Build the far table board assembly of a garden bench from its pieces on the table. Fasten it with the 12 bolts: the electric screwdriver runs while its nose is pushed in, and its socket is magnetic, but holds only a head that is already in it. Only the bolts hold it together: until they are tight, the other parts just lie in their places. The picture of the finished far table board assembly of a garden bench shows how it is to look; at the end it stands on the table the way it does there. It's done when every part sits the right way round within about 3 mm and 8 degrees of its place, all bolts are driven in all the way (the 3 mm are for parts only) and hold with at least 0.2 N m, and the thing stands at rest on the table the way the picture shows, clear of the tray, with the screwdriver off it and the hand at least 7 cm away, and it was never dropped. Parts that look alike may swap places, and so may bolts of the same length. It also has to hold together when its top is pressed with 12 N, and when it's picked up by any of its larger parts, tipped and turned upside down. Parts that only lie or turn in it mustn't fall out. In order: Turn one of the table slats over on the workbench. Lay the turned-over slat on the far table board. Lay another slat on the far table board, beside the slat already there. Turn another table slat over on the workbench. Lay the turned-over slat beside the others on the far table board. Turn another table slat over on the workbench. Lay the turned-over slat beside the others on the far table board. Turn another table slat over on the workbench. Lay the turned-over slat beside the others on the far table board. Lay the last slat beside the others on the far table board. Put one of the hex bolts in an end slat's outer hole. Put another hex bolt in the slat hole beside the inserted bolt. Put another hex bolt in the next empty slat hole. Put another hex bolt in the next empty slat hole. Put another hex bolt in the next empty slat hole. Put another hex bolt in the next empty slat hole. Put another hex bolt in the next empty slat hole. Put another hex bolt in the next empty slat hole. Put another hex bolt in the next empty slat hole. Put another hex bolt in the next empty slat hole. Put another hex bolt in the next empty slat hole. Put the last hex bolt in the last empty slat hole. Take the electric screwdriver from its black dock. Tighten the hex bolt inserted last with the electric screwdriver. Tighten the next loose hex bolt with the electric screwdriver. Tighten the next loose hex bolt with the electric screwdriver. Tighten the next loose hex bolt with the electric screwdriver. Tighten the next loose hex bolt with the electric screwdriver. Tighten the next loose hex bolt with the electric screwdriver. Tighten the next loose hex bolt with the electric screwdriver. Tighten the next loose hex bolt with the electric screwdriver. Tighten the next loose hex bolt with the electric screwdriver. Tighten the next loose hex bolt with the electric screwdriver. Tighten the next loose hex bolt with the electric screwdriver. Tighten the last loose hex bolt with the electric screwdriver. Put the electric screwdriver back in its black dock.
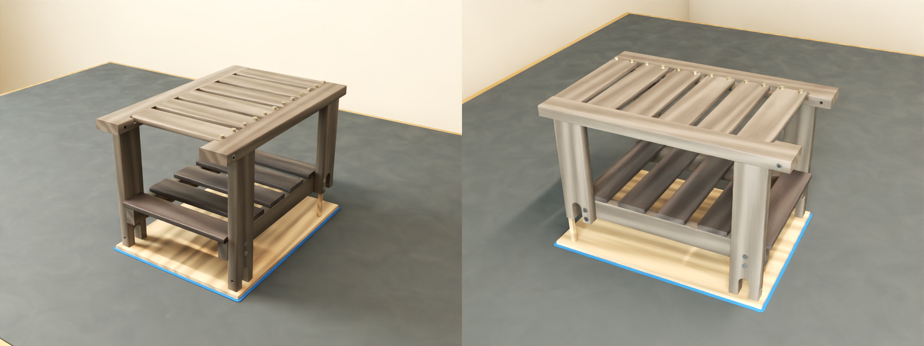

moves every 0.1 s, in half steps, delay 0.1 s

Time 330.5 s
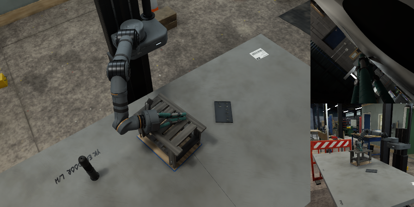C553 R514756419593526527475597492009e447691437

hold
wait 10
R500500500500500500505
hold
hold
hold
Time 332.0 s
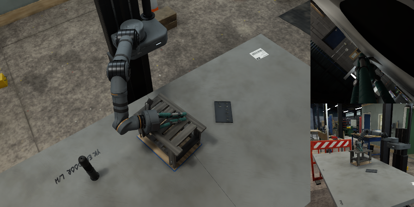C553 R514756419593526527475597492014e447691437

hold
hold
hold
hold
hold
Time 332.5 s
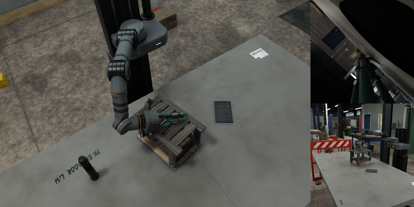C553 R514756419593526527475597492014e447691437

hold
hold
hold
hold
hold
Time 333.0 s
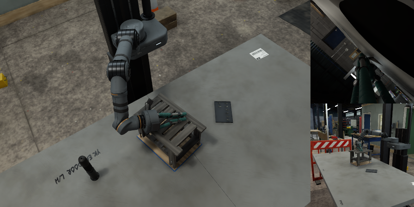C553 R514756419593526527475597492014e447691437

hold
hold
hold
hold
hold
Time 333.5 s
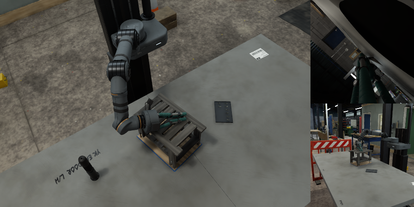C553 R514756419593526527475597492014e447691437

hold
hold
hold
hold
hold
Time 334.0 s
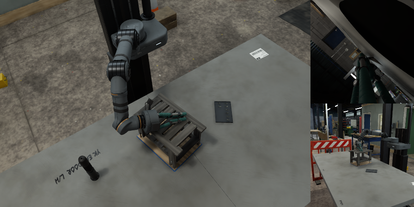C553 R514756419593526527475597492014e447691437

hold
hold
hold
hold
hold
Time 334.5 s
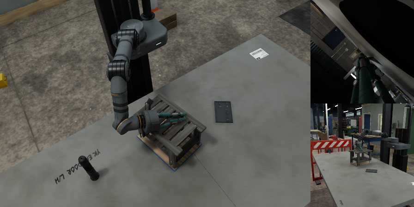C553 R514756419593526527475597492014e447691437

hold
hold
hold
hold
hold
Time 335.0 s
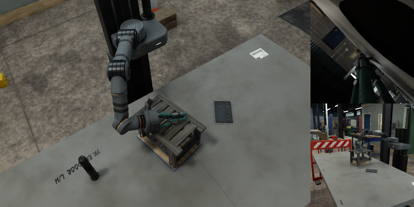C553 R514756419593526527475597492014e447691437

hold
hold
hold
hold
hold
hold
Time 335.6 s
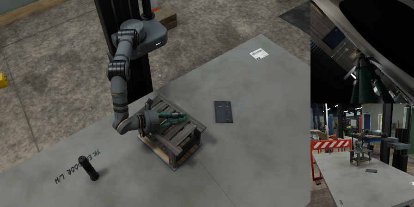C553 R514756419593526527475597492014e447691437

hold
hold
hold
hold
R500498500
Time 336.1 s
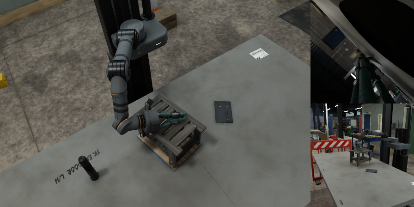C553 R514756419593526527475597492014e447691437

R498494499
R497482500
R499466502
R520470513499500512503
R552496535500502530500
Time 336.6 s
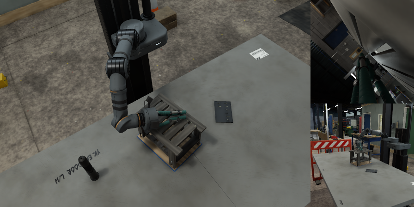C553 R515750420592529527472596492015e449684439

R581516552500504546500
R589522558498506552496
R584526558497508553500
R578532556495508552500
R578542553495508549500
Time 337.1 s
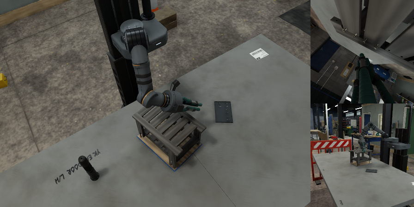C553 R537757435572566521433574494013e476661454

R576550551496508548500
R573556549495510546500
R569562545491510544500
R566568546491510541500
R564572545492510539500
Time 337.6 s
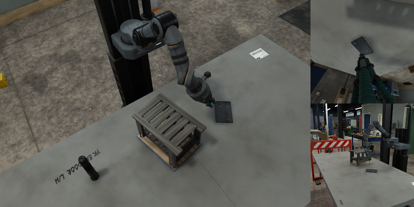C553 R556772448541591513409541498013e505660469

R563576543491510538500
R559576541489512537500
R558576540490512535500
R555576537490510533500
R541568529491508528500
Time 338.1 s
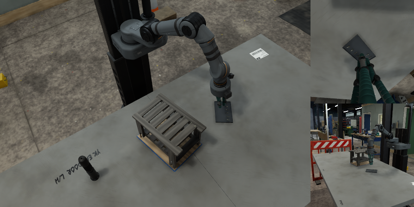C553 R573792460510599504401509505013e534676482

R525554520493506519500
R511534509494504511500
R503516502
hold
hold
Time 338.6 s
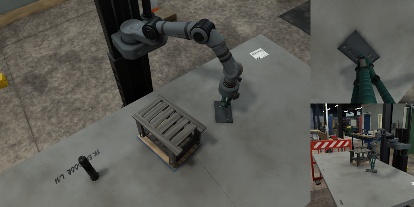C553 R577800463500600500400500508013e542686486

hold
hold
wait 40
R506502505500500497503
R518508516500500490500
R525514527498502486500
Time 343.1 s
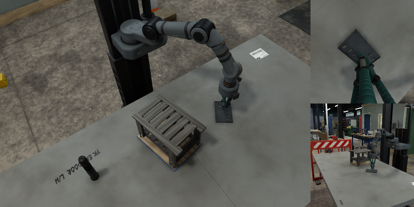C553 R578801464503600500400503508016e542685487

R525520527498502486495
R520520520499502489500
R510520510
R502516504
R500512500
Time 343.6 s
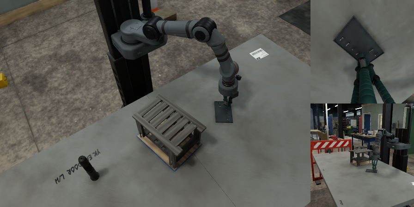C553 R582806468511599498401511509011e544686489

R500508500
R500506500
hold
hold
R500500500500498500496
hold
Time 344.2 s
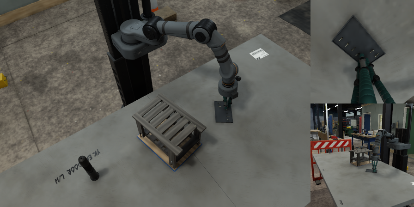C553 R582807468511599499401511509011e544687489

hold
hold
hold
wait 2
R496500499
R493498499
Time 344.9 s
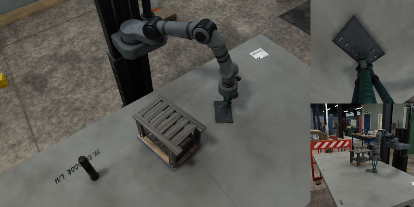C553 R582807468511599499401511508006e544687489

R488498499
R486500499
R487502500
R492500501
R494500501
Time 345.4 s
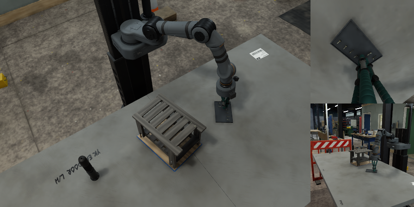C553 R579807468511599499401511508006e543686488

R498500499500500500507
hold
R500500500
hold
hold
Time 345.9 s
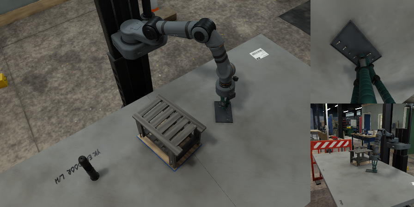C553 R579807468511599499401511508013e543685488

R500498500
R498496499
R491484493502500504500
R481472483503500510500
R475468473500502513500
R472474474501502516500
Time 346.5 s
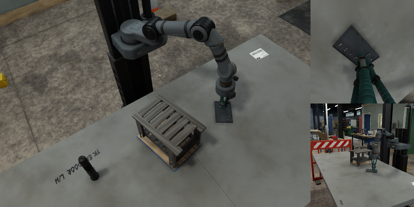C553 R575802465505600499401505509013e541683487

R482486484501500511500
hold
hold
hold
hold
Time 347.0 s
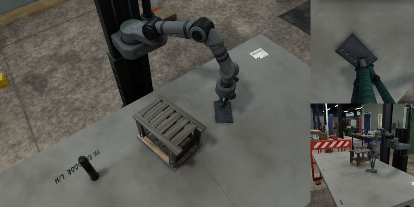C553 R573800463500600500400500509013e540683486

R500500500
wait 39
R502500501
R514504508
R525510517
R534516524500498500500
R536518523
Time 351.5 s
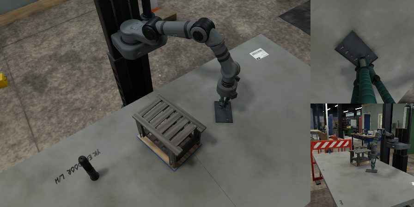C553 R577802465500600500400500509013e543686488

R523518516
R512518507
R504514501
R502512501
R500510500
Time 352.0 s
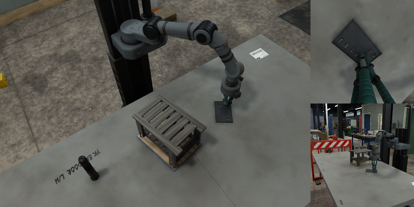C553 R581806468500600500400500508013e546691490

R500508500
hold
hold
R500500500500500500495
hold
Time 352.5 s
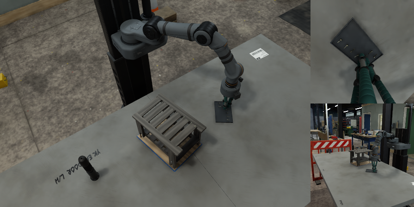C553 R581807468500600500400500508013e546691490

hold
hold
hold
hold
hold
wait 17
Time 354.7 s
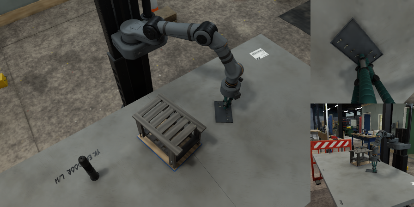C553 R581808468500600500400500508009e546692490

R495490496501498498500
R488472493501498496500
R477450484503496490500
R463432476505494481500
R452424468507494475500
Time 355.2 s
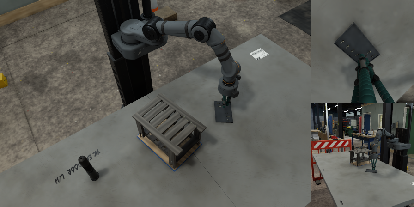C553 R577798465509600502401509505009e539679486

R444422464509492472500
R441422465510490470500
R443424463509490469500
R441424465509492469500
R440424464510492467500
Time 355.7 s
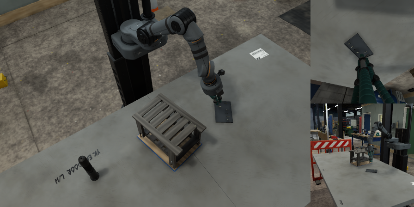C553 R561777456535593509406535499009e512660474

R437428461508490466500
R435434457508490463500
R431440455508490461500
R428444452507490458500
R424450449506490456500
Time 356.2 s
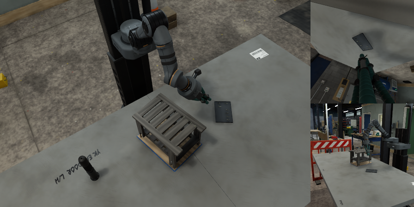C553 R543760444563576518424564494009e484655462

R419458445505490454500
R417468444505492454500
R416474442504492452500
R414478444504494452500
R415480447504494452500
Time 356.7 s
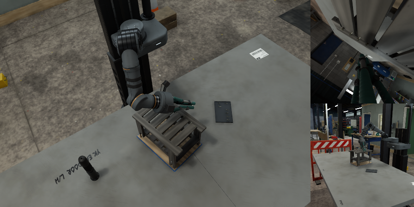C553 R521751429586544525457590492009e456670445

R431492459502496461500
R458510475501498476500
R485518491501500488500
R497516498501500496500
R498510499
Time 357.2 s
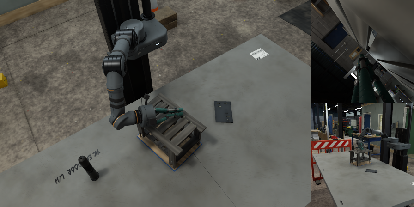C553 R511752423593526528476597492009e444686438

R498506499
R500504500
hold
hold
hold
hold
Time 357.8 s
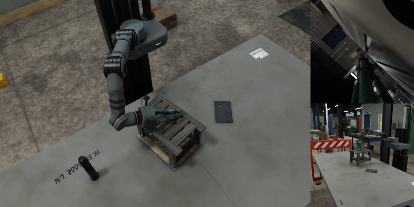C553 R511753423593526528476597492009e444687438

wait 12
R500502500
R497504500
R497506500
R498506499
R500506500
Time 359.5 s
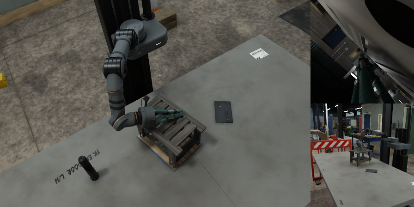C553 R510754423593526528476597492009e444688438

R500504500
R500504500
R500506500
hold
hold
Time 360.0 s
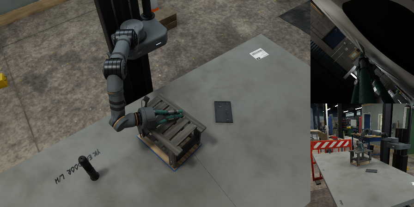C553 R510756423593526528476597492009e444689437

hold
hold
hold
hold
hold
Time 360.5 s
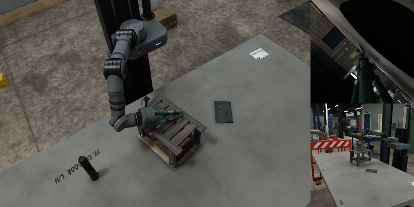C553 R510756423593526528476597492009e444689437

hold
hold
hold
hold
hold
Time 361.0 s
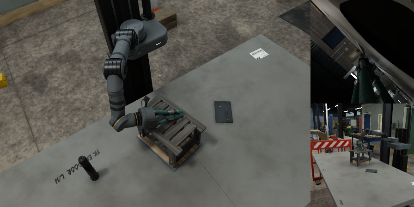C553 R510756423593526528476597492009e444689437

hold
R500500500500500500505
hold
hold
hold
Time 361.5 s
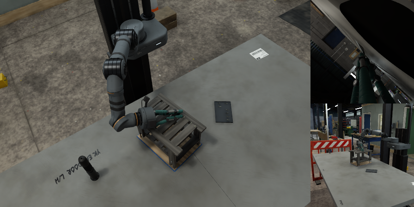C553 R510756423593526528476597492014e444689437

hold
hold
hold
hold
hold
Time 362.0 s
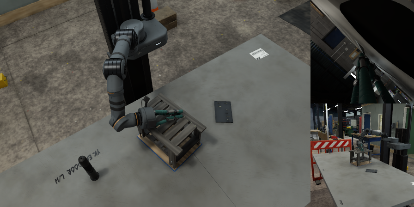C553 R510756423593526528476597492014e444689437

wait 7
R500498500
R497494500
R497480500
R497464500500500500503
R515470509483496502500
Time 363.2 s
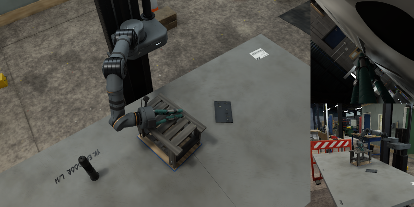C553 R510753423593526527476597492014e444685439

R542492525458488508500
R563508536441480510496
R568512540435474513500
R565514537436470514500
R564514535438468515500
